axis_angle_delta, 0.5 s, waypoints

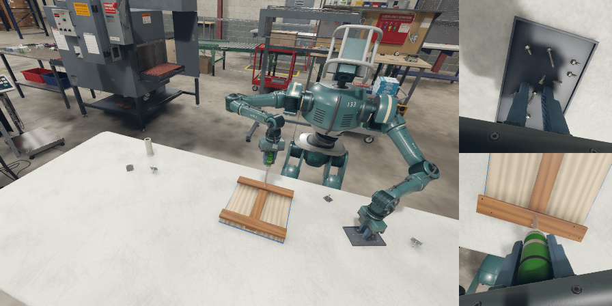R 380 -246 963, 1 1 -100, 50 -87 0, 31. L 479 223 775, 0 0 -100, 91 42 0, 18. Base. Camera 1264 -148 1595, -78 -27 -56, -35 94 4

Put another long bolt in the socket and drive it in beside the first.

right position: 0.0 0.0 0.1; gripper: 0.0
left position: 0.0 0.0 0.9; rotation: 0.19 0.93 -0.32 0.1; gripper: 1.1
base: 0.0 0.0 0.0
